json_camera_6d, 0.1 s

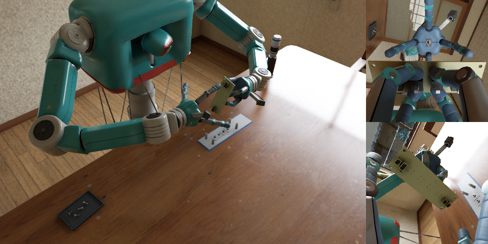R 79 -56 943, 70 -34 63, -31 66 69, 126, tips 0 -73 123, 93 0 111, 0 73 123, -96 0 108. L 135 -87 1001, -71 34 -62, 66 2 -75, 16, tips 0 14 122, 15 0 122, 0 -15 122, -16 0 122. Base. Camera 816, 1 -74 -67
{"right": {"position": [0.079, -0.056, 0.943], "rotation": [0.645, 0.676, -0.356, -0.307, 0.656, 0.689], "gripper": 0.126, "thumb": [0.000, -0.073, 0.123], "index": [0.093, 0.000, 0.111], "middle": [0.000, 0.073, 0.123], "ring": [-0.096, 0.000, 0.108]}, "left": {"position": [0.135, -0.087, 1.001], "rotation": [0.246, 0.939, 0.238, 0.663, 0.016, -0.748], "gripper": 0.016, "thumb": [0.000, 0.014, 0.122], "index": [0.015, 0.000, 0.122], "middle": [0.000, -0.015, 0.122], "ring": [-0.016, 0.000, 0.122]}, "base": [0.000, 0.000, 0.000]}

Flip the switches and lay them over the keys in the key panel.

{"right": {"position": [0.083, -0.058, 0.946], "rotation": [0.644, 0.677, -0.356, -0.308, 0.655, 0.690], "gripper": 0.126, "thumb": [0.000, -0.072, 0.123], "index": [0.097, 0.000, 0.108], "middle": [0.000, 0.073, 0.123], "ring": [-0.096, 0.000, 0.109]}, "left": {"position": [0.129, -0.080, 0.989], "rotation": [0.244, 0.940, 0.238, 0.666, 0.015, -0.746], "gripper": 0.001, "thumb": [0.000, 0.001, 0.115], "index": [-0.003, 0.001, 0.112], "middle": [-0.001, 0.004, 0.111], "ring": [0.003, 0.001, 0.111]}, "base": [0.000, 0.000, -0.001]}
